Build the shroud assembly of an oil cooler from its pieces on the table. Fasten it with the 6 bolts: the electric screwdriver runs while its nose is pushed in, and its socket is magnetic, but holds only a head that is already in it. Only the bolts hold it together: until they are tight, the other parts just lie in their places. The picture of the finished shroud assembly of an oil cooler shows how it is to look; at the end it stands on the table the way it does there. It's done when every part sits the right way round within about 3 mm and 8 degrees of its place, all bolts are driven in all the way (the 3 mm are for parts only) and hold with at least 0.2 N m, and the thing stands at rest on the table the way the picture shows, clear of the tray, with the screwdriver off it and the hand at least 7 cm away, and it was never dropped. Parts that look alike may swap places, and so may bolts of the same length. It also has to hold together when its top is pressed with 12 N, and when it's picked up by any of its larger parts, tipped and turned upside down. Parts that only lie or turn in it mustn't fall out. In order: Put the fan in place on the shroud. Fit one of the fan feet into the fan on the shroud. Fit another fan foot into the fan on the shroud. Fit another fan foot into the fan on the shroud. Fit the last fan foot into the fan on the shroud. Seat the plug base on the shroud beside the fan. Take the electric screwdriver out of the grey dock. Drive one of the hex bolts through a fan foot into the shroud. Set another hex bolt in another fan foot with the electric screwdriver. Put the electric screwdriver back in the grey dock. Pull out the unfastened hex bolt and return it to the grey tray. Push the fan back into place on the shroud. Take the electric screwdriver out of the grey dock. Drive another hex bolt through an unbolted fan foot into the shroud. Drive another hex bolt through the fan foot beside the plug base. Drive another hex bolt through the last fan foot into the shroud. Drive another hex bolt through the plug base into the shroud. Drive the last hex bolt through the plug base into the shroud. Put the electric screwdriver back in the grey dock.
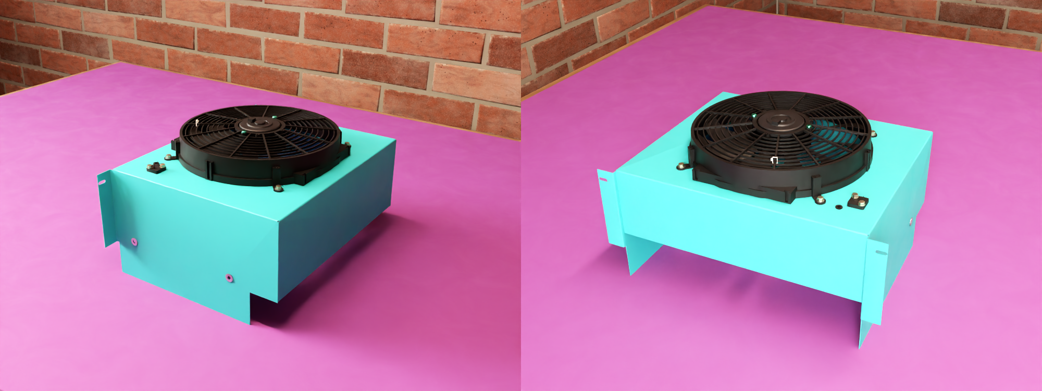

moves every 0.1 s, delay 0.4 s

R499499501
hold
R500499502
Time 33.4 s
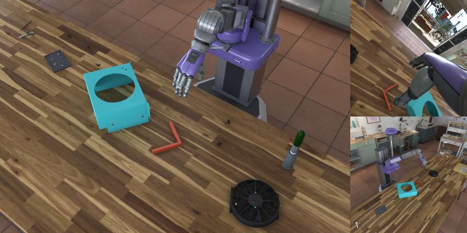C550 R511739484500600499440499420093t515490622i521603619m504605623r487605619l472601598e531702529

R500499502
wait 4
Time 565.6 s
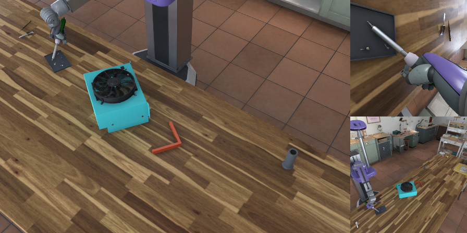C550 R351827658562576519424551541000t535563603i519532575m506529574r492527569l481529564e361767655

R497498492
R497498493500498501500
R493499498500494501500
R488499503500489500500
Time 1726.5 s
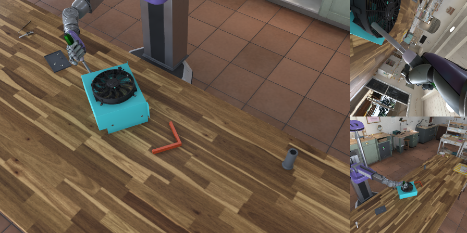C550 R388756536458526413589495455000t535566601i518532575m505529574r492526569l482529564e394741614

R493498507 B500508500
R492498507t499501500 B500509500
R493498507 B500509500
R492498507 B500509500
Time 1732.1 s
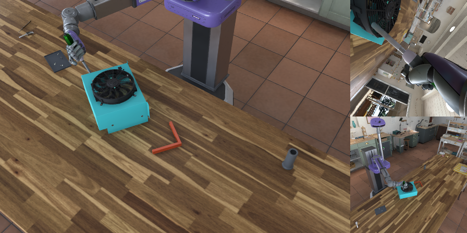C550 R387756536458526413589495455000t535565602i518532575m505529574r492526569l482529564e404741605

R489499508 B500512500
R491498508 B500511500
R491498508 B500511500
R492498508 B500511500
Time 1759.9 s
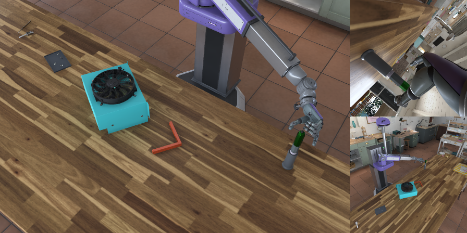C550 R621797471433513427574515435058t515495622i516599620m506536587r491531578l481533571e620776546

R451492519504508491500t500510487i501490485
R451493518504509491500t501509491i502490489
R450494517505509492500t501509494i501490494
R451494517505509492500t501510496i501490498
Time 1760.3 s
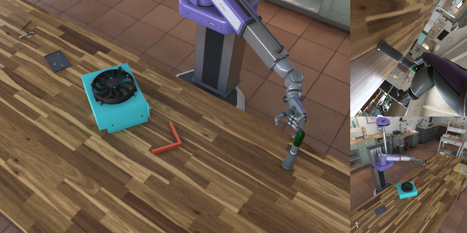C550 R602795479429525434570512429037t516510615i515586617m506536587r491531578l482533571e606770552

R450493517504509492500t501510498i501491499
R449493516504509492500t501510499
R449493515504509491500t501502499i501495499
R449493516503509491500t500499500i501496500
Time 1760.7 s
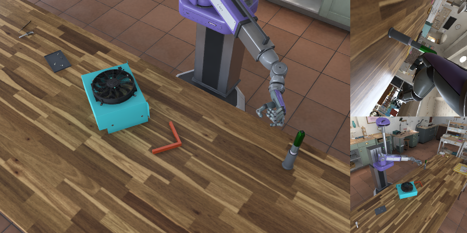C550 R582793487426538445562508422018t517521605i517573606m506536587r491531578l481533571e590763557

R450493516503509492500t500499500i500497500
R451493516503509492500t500502500
R450493515503510492500t500500499i500498499
R449494515503510492500t500504499i501495498m500500498r500499498l501499498
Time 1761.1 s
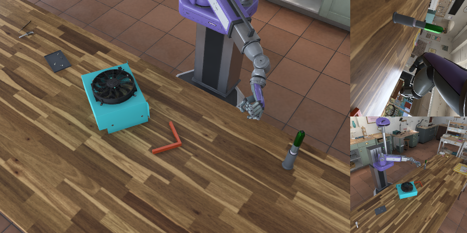C550 R560791494425550456553505415008t518528604i518566605m506536587r491531578l481533571e574757562

R450494515502510492500t500507497i501492496m500498496r500499496l501499496
R450494515502509492500i501493497m500498496r500499496l502499496
R449495516502509492500t500499501i499504501m500501502r500501501l500501502
R448495517502510492500i499507503m500501503l500501502
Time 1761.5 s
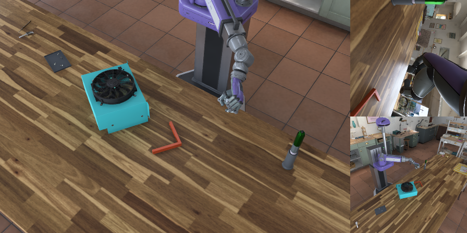C550 R540789501427561469542503409005t518529603i518563604m506536586r491531578l482532570e558752565

R448494517502510492500m500501503l500501502
R450494516502510492500m500501501l500500502
R449495517502510492500
R450495517501510492500
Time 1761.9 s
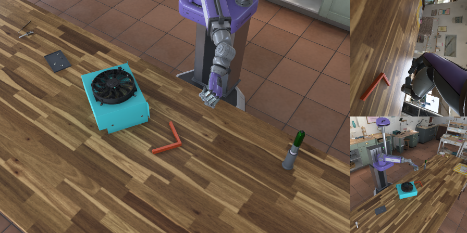C550 R518788508432570480529501404002t518532603i518562604m507535586r492531577l482532569e541747569

R449494517501510493500
R450494517501509493500
R449494518500509492500
R449495519499509492500
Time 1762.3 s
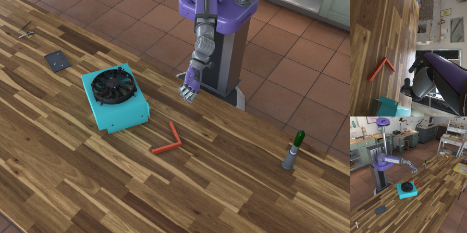C550 R497786515439579491516500401004t518531604i518564605m507536587r491532578l482532570e524743572

R449495518498509493500
R450495518498509493500
R449495519499509492500
R450495520499508492500
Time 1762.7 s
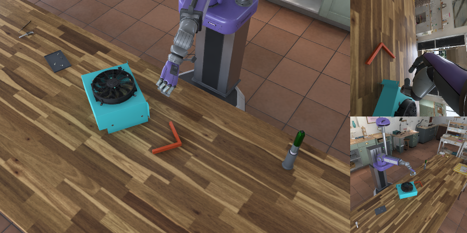C550 R477784523448585498503499400005t518531604i518565605m507536587r491532578l482532570e507739575

R449495521498508492500
R450496521498508492500
R450497520498508492500
R449498520498508491500
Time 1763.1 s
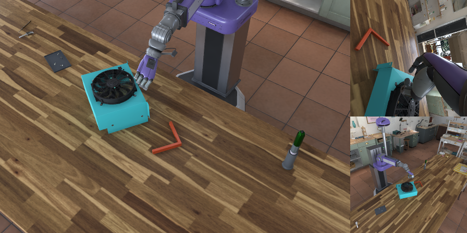C550 R456783531459591502490497400005t518531604i518565605m507536587r491532578l482532570e488736580

R449500520498507491500
R449502521498507490500
R451504521497507489500
R452507520496507488500
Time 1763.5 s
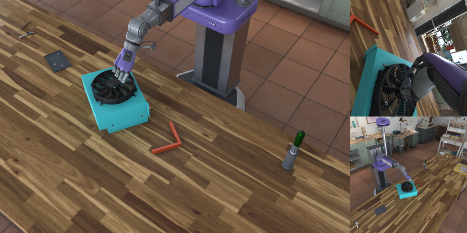C550 R435782539471596503479496402005t518531604i518565605m507536587r491532578l482532570e469734585

R454513519496507487500
R458519518496507485500
R470522513497506486500
R483521507498504489500
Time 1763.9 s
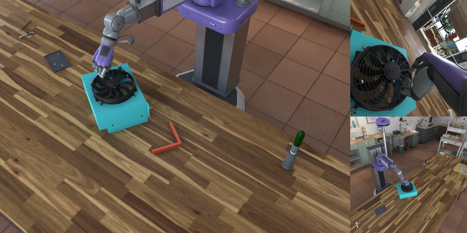C550 R415784548487599500469496405005t518531604i518565605m507536587r491532578l482532570e446735591

R494513503499502494500
hold
hold
R501499501500500500500
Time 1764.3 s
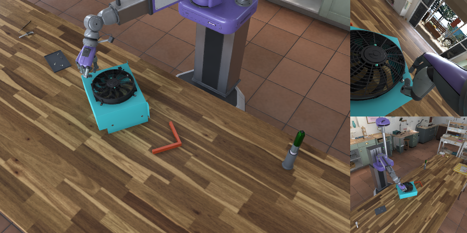C550 R403793553507600496461499408005t518531604i518565605m507536587r491532578l482532570e428742595

hold
hold
hold
hold
hold
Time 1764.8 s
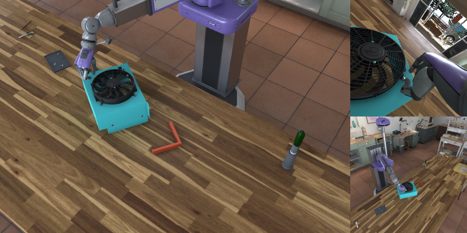C550 R402795553509599496460500408005t518531604i518565605m507536587r491532578l482532570e427744596

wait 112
R500502500501501500500
R500507500503502501500
R500510500504503501500
R501510500504503501500
R501508500
R501505500502501500500
R500504501
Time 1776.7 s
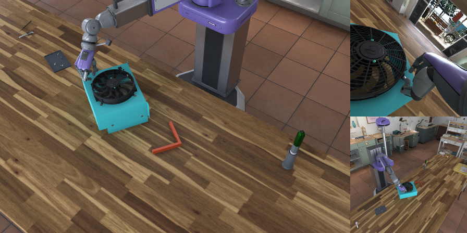C550 R402797553508600499458502409005t518531604i518565605m507536587r491532578l482532570e428745594

R500503501
R500502501
R501500500
hold
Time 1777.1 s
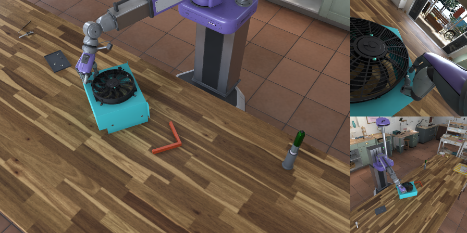C550 R402800553508600502456505410005t518531604i518565605m507536587r491532578l482532570e428747593

hold
hold
hold
hold
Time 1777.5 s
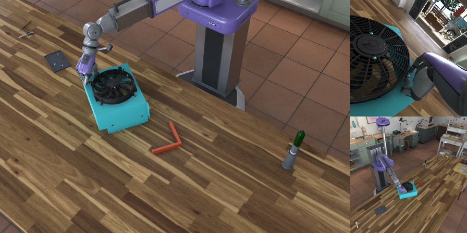C550 R402801553508600502456505410005t518531604i518565605m507536587r491532578l482532570e428748592

R500499501
hold
hold
hold
hold
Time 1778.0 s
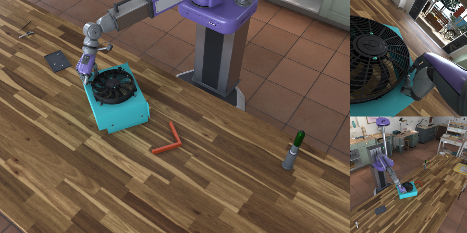C550 R402801553508600502456505410005t518531604i518565605m507536587r491532578l482532570e428747592

hold
hold
hold
hold
hold
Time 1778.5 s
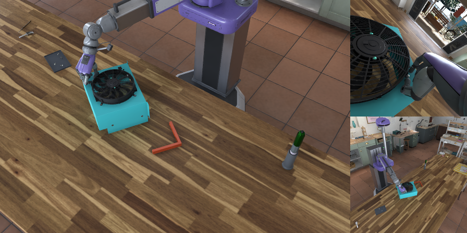C550 R402801553508600502456505410005t518531604i518565605m507536587r491532578l482532570e428747592

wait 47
R501500501
hold
hold
R500499500
hold
hold
hold
hold
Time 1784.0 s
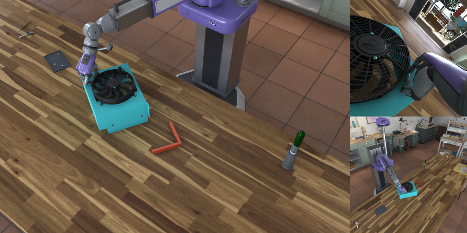C550 R402801553508600502456505410005t518531604i518565605m507536587r491532578l482532570e428748592

hold
Ri499500500
hold
hold
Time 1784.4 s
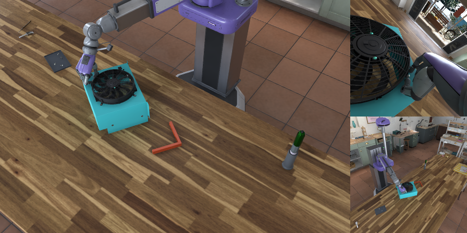C550 R402801553508600502456505410005t518531604i518565605m507536587r491532578l482532570e428748592

hold
hold
hold
hold
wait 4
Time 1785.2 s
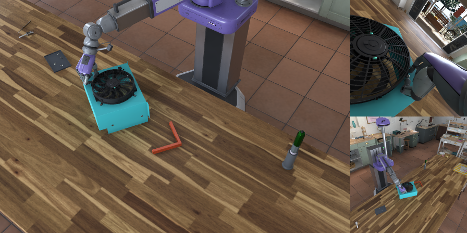C550 R402801553508600502456505410005t518531604i518565605m507536587r491532578l482532571e428748592

hold
hold
hold
hold
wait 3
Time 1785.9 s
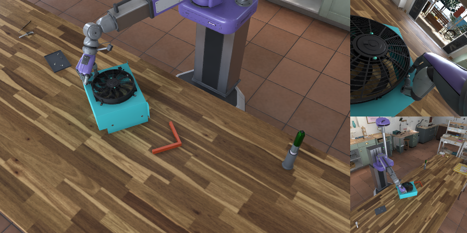C550 R402801553508600502456505410005t518531604i518565605m507536587r491532578l482532571e428748592

hold
hold
hold
hold
hold
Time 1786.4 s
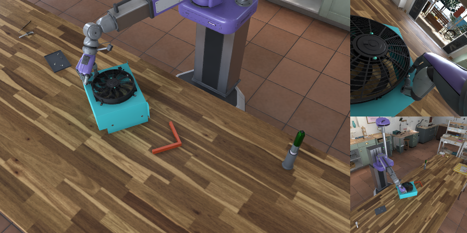C550 R402801553508600502456505410005t518531604i518565605m507536587r491532578l482532571e428748592

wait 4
R500499501500501500500
R500498501500504501500
R500498501499506501500
R500499501499507500500
